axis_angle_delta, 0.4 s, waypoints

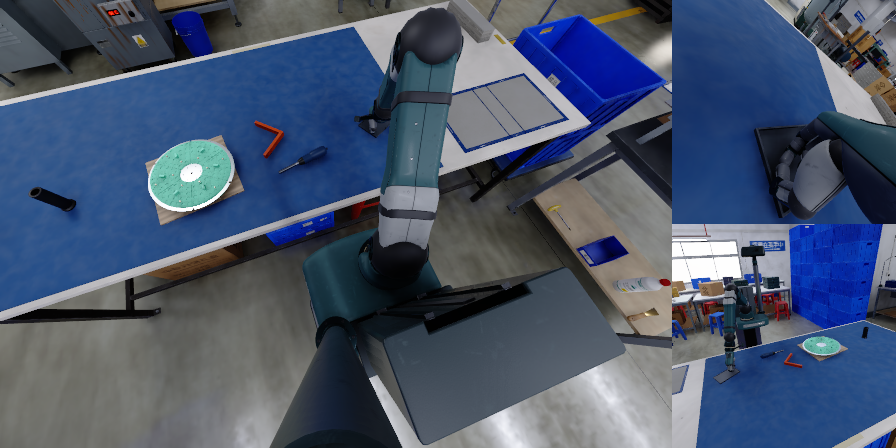R 607 -212 -2, -4 2 -100, 92 -39 -4, 0, tips 18 40 105, 19 53 107, 7 45 63. Base. Camera -7 155 725, 34 -12 -93, -33 -95 0

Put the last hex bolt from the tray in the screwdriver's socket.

position: 0.0 -0.1 0.3; rotation: -0.20 0.93 -0.30 0.1; gripper: 0.1; thumb: 0.0 0.3 -0.1; index: 0.0 -0.3 -0.1; middle: 0.0 -0.1 0.0
base: 0.0 0.0 0.0
